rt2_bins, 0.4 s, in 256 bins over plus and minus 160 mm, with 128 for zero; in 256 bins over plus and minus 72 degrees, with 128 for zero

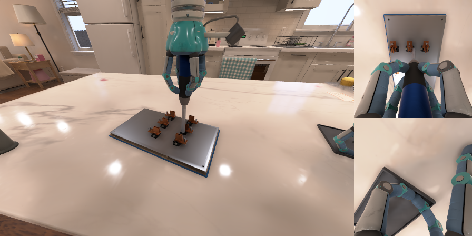R 408 -444 1, 2 -1 -100, 55 84 0, 0, tips 0 -6 110, 91 0 113, 0 6 110, -91 0 113. L 444 11 160, 0 0 -100, -91 -41 1, 23, tips 0 20 121, 17 0 121, 0 -17 121, -20 0 122. Base. Camera 164 8 261, 83 7 -56, 8 -100 0

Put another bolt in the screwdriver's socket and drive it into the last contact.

0 128 128 131 128 128 128 255 128 128 128 128 128 128 128 128 128 128 128 128 128 128 127 128 128 128 237 128 128 128 129 128 128 128 128 128 128 128 128 128 128 128
